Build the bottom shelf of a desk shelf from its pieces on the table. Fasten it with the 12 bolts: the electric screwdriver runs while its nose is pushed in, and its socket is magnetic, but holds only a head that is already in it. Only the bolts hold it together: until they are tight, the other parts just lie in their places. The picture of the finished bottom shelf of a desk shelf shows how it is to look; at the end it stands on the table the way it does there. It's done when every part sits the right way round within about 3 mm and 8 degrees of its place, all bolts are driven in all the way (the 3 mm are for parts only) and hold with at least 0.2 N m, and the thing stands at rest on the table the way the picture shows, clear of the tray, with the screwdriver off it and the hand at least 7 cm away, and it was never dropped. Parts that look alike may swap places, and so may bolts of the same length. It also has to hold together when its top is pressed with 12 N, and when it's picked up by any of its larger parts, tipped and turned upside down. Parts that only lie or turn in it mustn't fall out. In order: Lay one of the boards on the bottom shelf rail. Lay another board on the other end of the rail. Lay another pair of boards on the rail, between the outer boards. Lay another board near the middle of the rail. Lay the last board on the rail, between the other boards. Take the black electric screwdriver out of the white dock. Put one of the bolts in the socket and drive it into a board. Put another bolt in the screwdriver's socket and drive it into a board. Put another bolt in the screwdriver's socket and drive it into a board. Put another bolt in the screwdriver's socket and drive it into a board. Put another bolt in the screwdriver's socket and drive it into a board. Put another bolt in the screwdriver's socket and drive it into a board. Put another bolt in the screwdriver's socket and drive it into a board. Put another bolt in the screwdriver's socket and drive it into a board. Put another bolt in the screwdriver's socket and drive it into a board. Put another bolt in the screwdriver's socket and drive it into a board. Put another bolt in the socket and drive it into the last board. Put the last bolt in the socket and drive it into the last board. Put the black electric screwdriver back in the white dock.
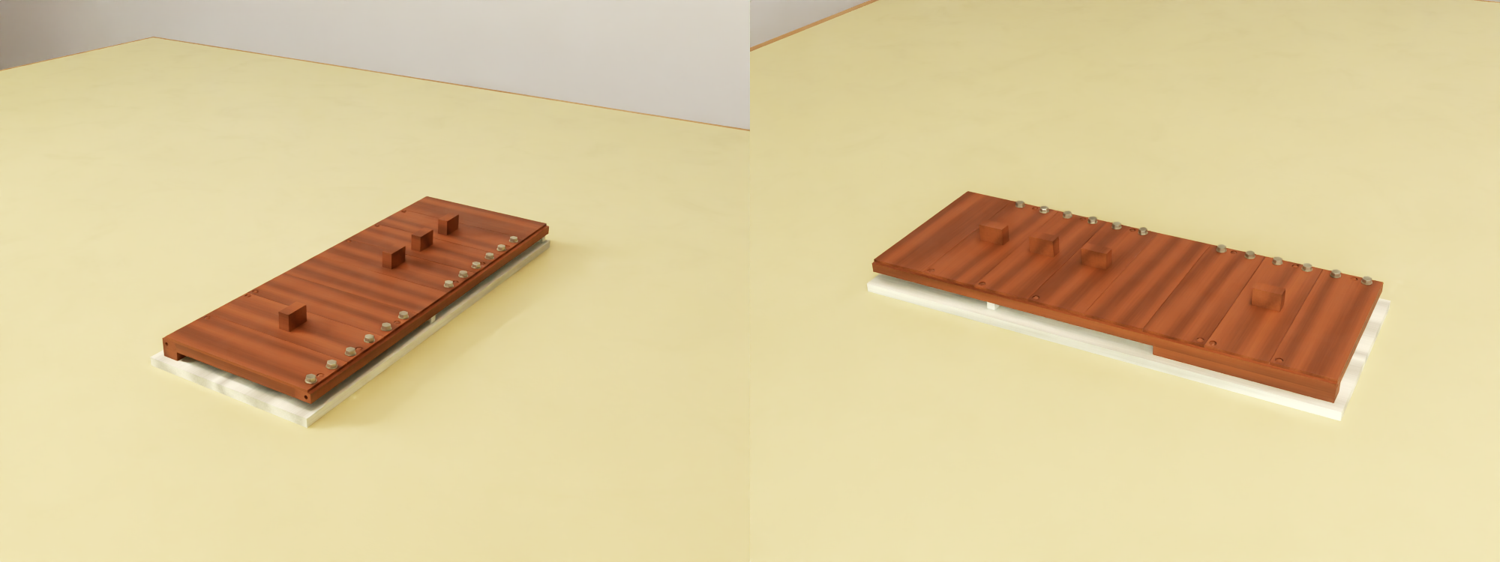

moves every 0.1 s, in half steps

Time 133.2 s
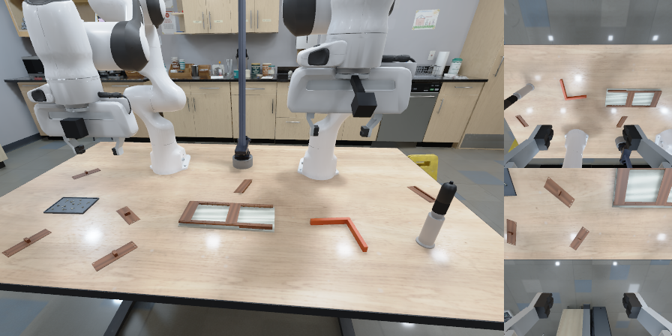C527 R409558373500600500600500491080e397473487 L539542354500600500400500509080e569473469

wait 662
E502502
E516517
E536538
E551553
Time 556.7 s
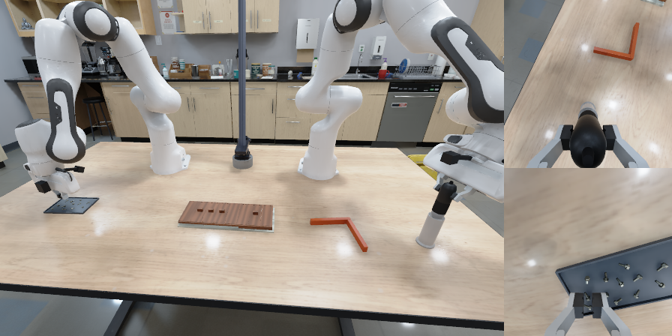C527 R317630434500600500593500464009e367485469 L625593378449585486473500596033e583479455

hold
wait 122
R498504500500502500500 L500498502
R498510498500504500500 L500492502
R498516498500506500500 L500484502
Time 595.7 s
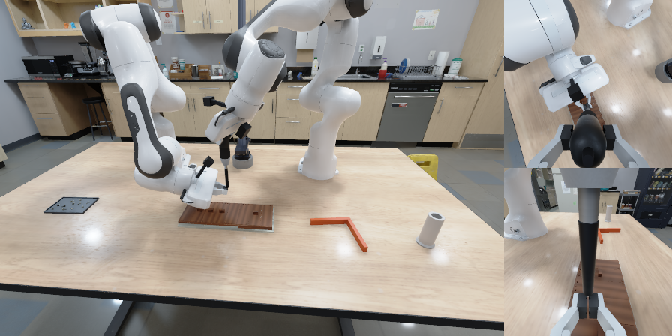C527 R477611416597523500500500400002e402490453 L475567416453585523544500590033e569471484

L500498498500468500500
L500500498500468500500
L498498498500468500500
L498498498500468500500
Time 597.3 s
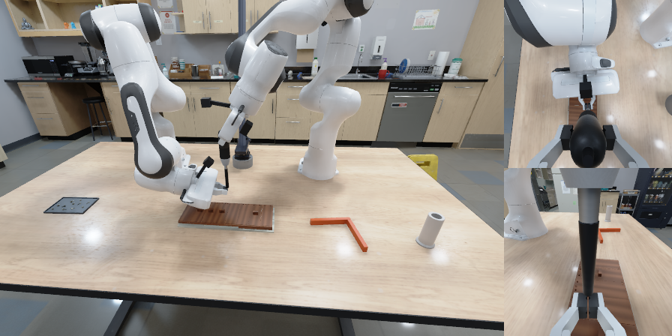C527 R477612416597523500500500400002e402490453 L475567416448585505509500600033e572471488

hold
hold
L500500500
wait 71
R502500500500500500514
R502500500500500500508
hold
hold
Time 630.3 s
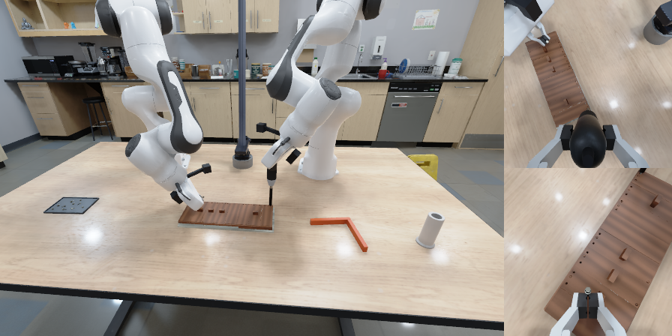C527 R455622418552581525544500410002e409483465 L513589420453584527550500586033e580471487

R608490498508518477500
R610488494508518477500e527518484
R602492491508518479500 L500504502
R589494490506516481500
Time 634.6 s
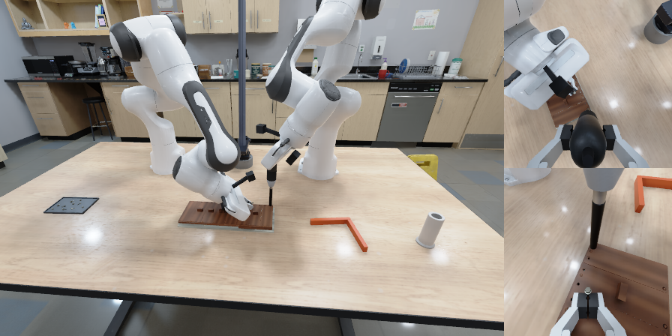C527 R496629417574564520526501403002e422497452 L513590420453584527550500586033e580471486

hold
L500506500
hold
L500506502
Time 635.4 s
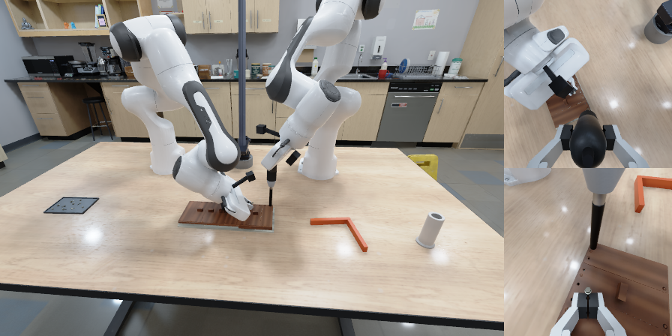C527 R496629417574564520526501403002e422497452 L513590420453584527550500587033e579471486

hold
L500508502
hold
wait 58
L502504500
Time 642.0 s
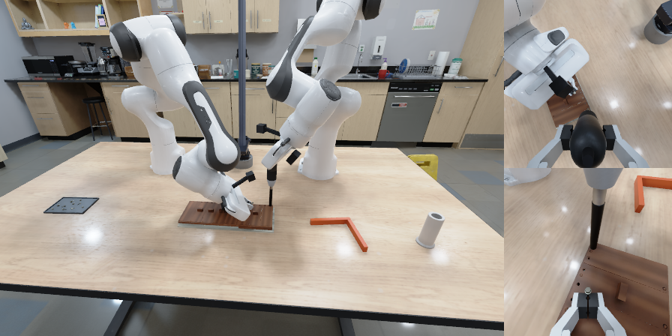C527 R496629417574564520526501403002e422497452 L513589420453584527550501586033e580471487

L500476498
L502474498
L502476502
L500478500
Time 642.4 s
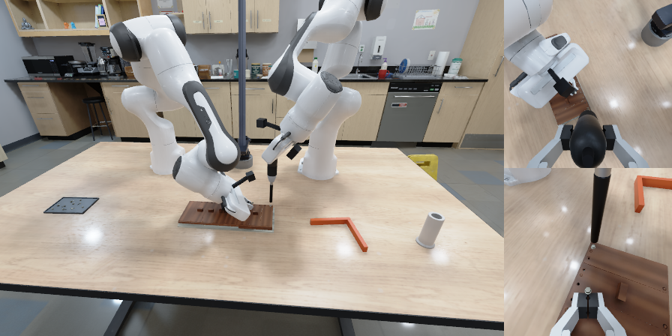C527 R496629417574564520526500403002e422497452 L513584420453584527550500586033e583471490

hold
hold
L500498500
L500498500
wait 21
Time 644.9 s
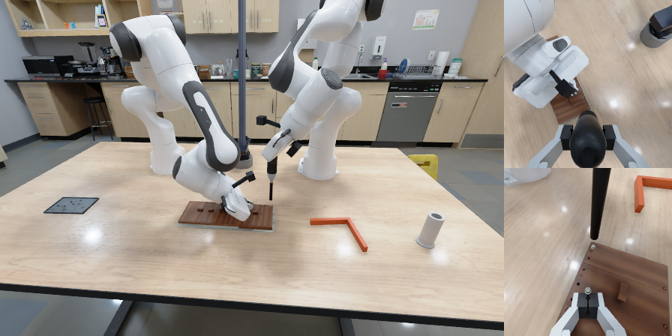C527 R496629417574564520526500403002e422497452 L513583420453584527550500586033e584471491

R500500502 L500494500
R498490502 L500488500
R494478501500502496500 L498472500
R488466497499506492500 L494458501
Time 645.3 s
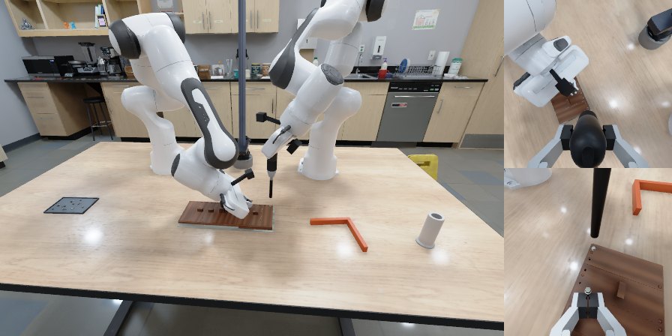C527 R495626417575563519524500403002e421496453 L512579420453584527550500587033e585472493

R470462497500512482500 L478448498500506500500
R449464496503518470500 L459446496500514500500
R433466494504522459500 L437450492500522500500
R427464494506522455500 L421460491500526500500
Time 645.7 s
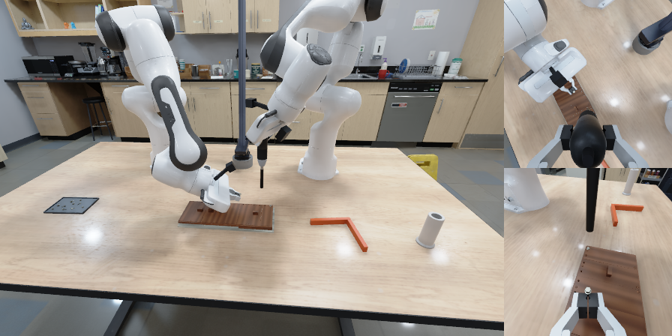C527 R485618417589545508510497401002e412491455 L502569419457585532560500580033e585472493

R435464494508520457500 L411468492500528500500
R451468492507516463500 L411468490500528502500
R475476494504508476500 L417468489500526502500
R496484498503502488500 L427472490500522502500
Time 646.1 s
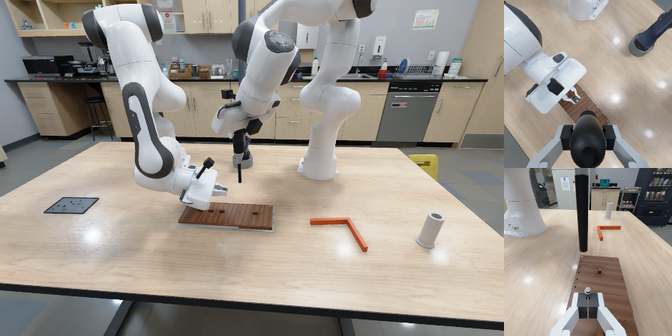C527 R476612415597524500500500400002e403490454 L484562417465585540575500566033e573471483

R508490501 L443480491500518502500
L457490492500514502500
L473502494
L488508497500502500500
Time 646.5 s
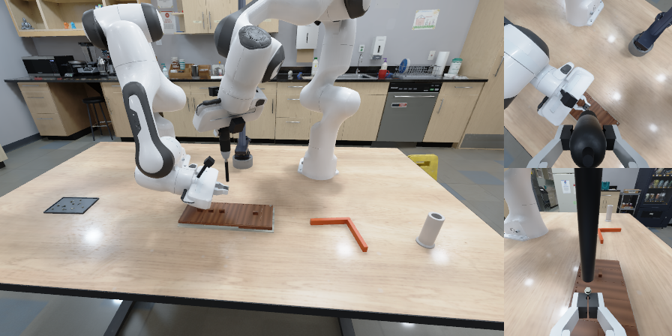C527 R477611416597523501500501400002e403489454 L476561416468584543580500560033e566472478

L498508498
hold
R498500500
hold
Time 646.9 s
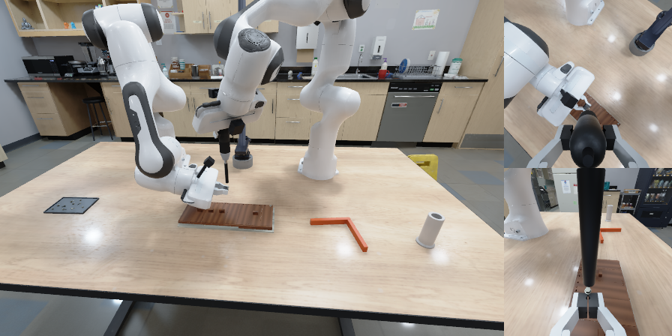C527 R477611416597523501500501400002e403489454 L476562416468584543580500560033e565472478

hold
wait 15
L500504500
L500510500
L502512502
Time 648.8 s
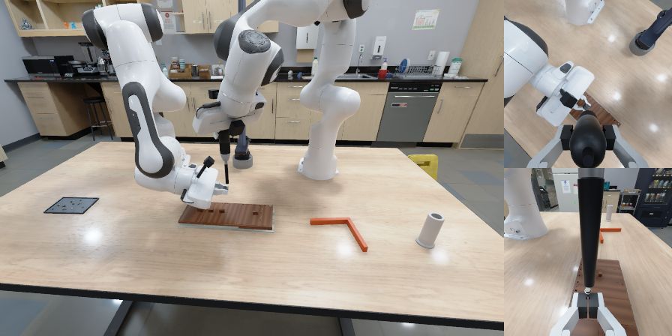C527 R477611416597523501500501400002e403489454 L476563416468584543580500560033e565472477

L502510500
L502510500
L500510500
L500506502
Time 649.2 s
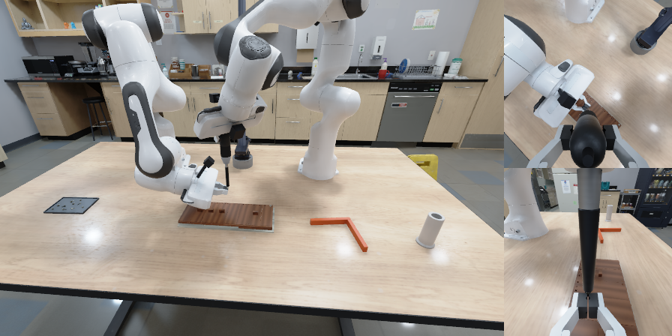C527 R477611416597523501500501400002e403489454 L476566416468584543580500560033e564472477

L500502502
hold
L500500500
L500502498500496500500
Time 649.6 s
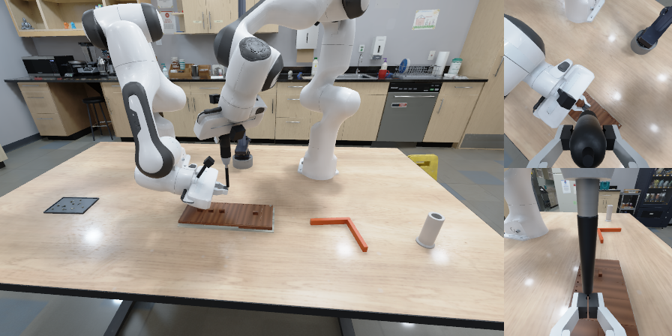C527 R477611416597524501500501400002e403489454 L476566417468584543580500560033e564472477

L500502498500494500500
L500498498500494500500
L500498498500498500500
L502498498500504500500
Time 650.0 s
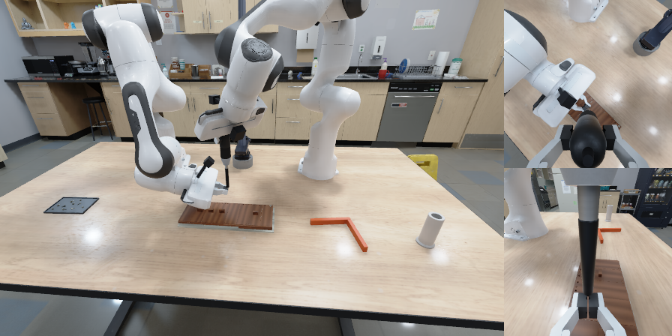C527 R477611415597523501500501400002e403489454 L476567416466584542578500562033e564472477

L504498500500508500500
L504498502500508500500
L502498502500508498500
L498498502500506498500
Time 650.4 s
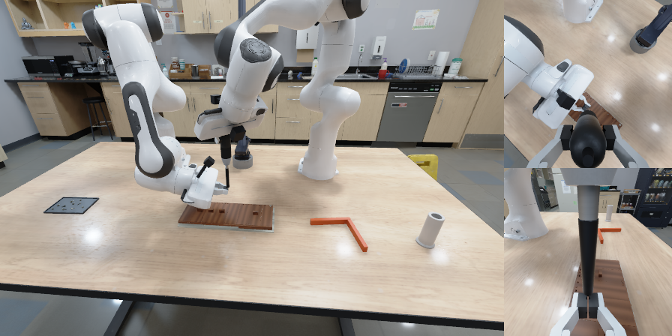C527 R477611416597523501500501400002e403489454 L477567416468584544582501558033e564472477

hold
L496498500500496500500
L498498498500492500500
hold
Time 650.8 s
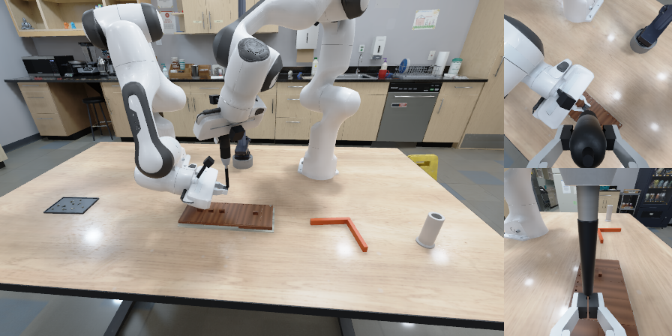C527 R477611416597523501500501400002e403489454 L476567416468585543581500559033e564472477

L502498498
hold
hold
L500500500500500500500
hold
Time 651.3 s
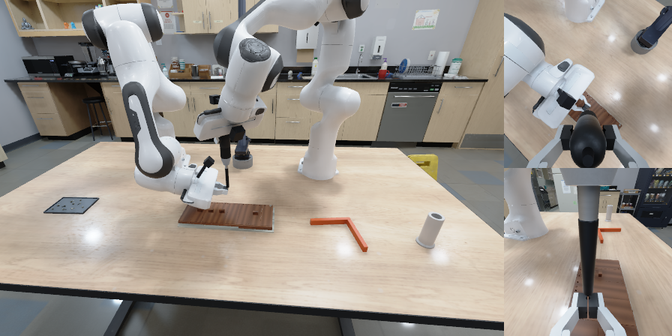C527 R477611416597524501500501400002e403489454 L476567416468584543580500560033e564472477

hold
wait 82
R500500500500502498515
R500500500500502498508
R500500500500500500500
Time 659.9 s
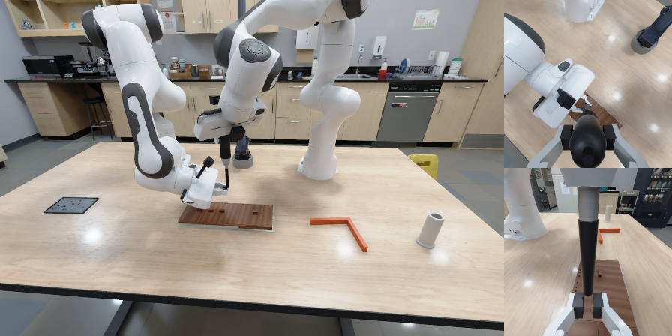C527 R477611416597523500500500400016e403490454 L476567416468584543580500560033e564472477

hold
hold
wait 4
R494500501
R486502499
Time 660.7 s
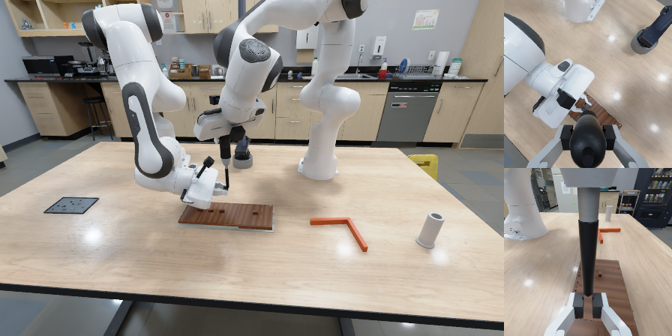C527 R477611416597523500500500400009e403490454 L476567416468584543580500560033e564472477

R474504500
R468504501
R470502501
R474502500 L502498500
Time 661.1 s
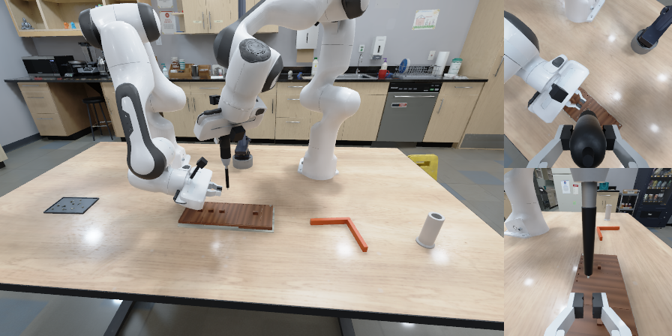C527 R471612416597523500500500400009e401489454 L476567416468584543580500560033e564472477

R466502503502500504500 L508500501
R452502504505500508500 L518504502500498500500
R434504504509500515500 L534512503500494500500
R420510507516498525500 L551518506500492500500
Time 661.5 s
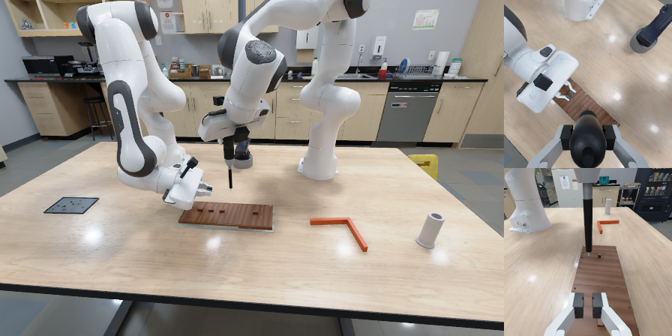C527 R461613417596529501499504400009e398487457 L480568417467584542579500561033e566472478

R410512506521498534500 L571526510500490500500
R400516505526500540500 L585530512500490500500
R393516497526502542500 L590532514502490500500
R391516492524504542500 L582530515502490498500
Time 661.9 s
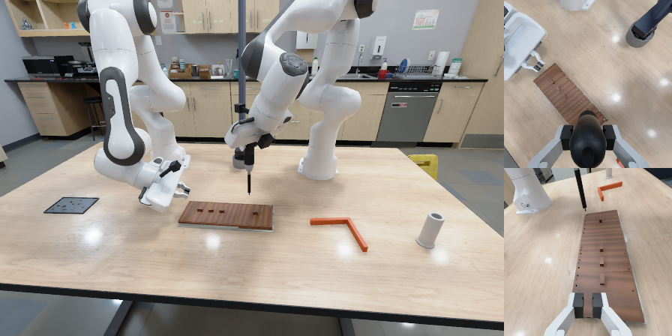C527 R440616417585552508496521402009e396482464 L497574419463584540574501567033e575471484

R392514484522504542500 L565528510500492498500
R392514480520506542500 L545526506500494498500
R392514478518508541500 L526526504
R392514482516510541500 L512526501
